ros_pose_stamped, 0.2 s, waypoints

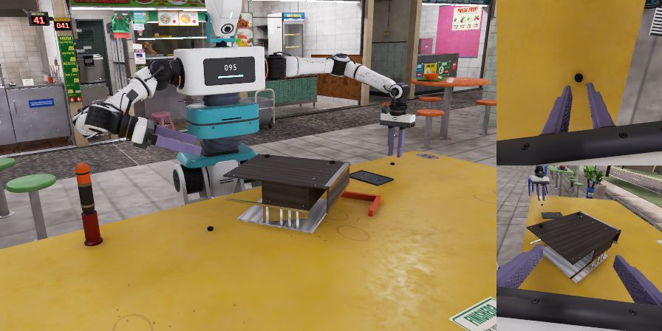R 489 -262 238, 20 91 -36, 98 -21 0, 128. L 337 647 46, 0 0 -100, -94 -34 0, 27. Base. Camera 1543 -577 500, -87 40 -29, 42 91 -4
right_pose: {position: {x: 0.4887, y: -0.2623, z: 0.2384}, orientation: {x: -0.642, y: -0.517, z: -0.441, w: 0.355}}
right_gripper: {position: 0.1280}
left_pose: {position: {x: 0.3368, y: 0.6472, z: 0.0455}, orientation: {x: -0.820, y: 0.573, z: 0.000, w: 0.002}}
left_gripper: {position: 0.0272}
base: {forward: 0.0000, left: 0.0000, turn_left: 0.000}

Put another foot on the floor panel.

right_pose: {position: {x: 0.4898, y: -0.2625, z: 0.2385}, orientation: {x: -0.640, y: -0.516, z: -0.444, w: 0.357}}
left_pose: {position: {x: 0.3392, y: 0.6408, z: 0.0358}, orientation: {x: -0.822, y: 0.570, z: -0.001, w: 0.000}}
base: {forward: -0.0007, left: 0.0000, turn_left: 0.000}
